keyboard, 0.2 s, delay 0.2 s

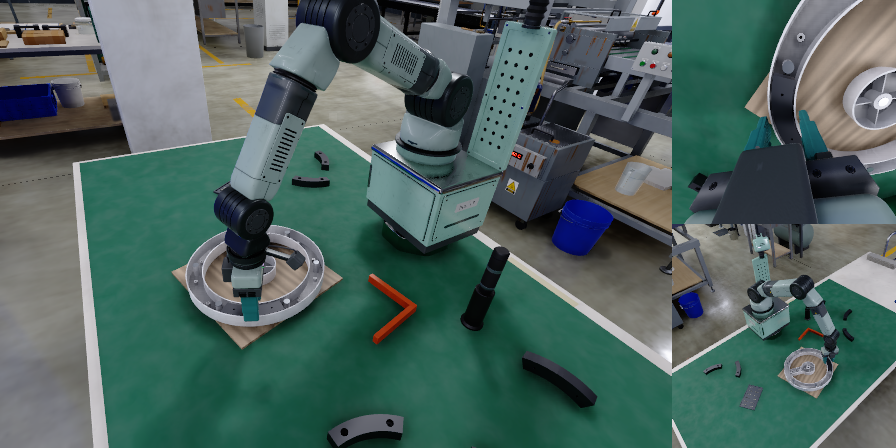R -130 562 494, -1 100 0, -10 0 100, 42. Camera 616, 4 58 81, 100 -6 0

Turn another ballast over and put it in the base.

> d2 r6 s2
